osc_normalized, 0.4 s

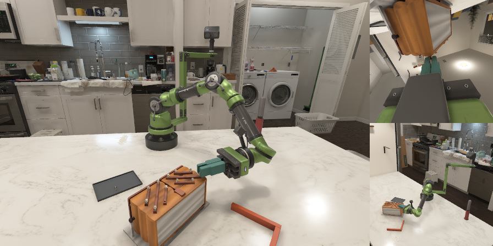R 406 -232 129, -49 -87 -5, 87 -49 1, 6. Camera 634 -599 417, -59 74 -33, 78 62 0

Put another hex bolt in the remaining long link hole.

[0.000, 0.000, 0.000, -0.005, 0.003, 0.000, 0.55]
